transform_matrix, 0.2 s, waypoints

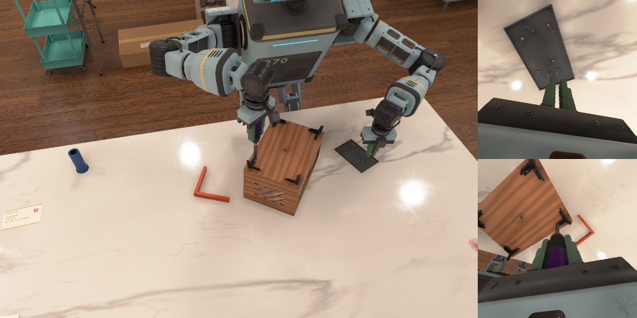R 514 -230 296, 0 1 -100, 56 -83 -1, 29. L 478 237 57, -1 1 -100, 19 98 0, 8. Base. Camera 1256 -431 1082, -63 13 -76, 20 98 -1
right matrix: 0.828 0.561 0.001 0.514 0.561 -0.828 0.009 -0.230 0.006 -0.007 -1.000 0.296; gripper: 0.029
left matrix: -0.981 0.195 -0.010 0.478 0.195 0.981 0.006 0.237 0.011 0.004 -1.000 0.057; gripper: 0.008
base: 0.000 0.000 0.000

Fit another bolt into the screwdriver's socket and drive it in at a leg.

right matrix: 0.828 0.561 0.000 0.514 0.561 -0.828 0.010 -0.230 0.006 -0.008 -1.000 0.295; gripper: 0.000
left matrix: -0.981 0.195 -0.009 0.478 0.195 0.981 0.006 0.237 0.010 0.004 -1.000 0.057; gripper: 0.009
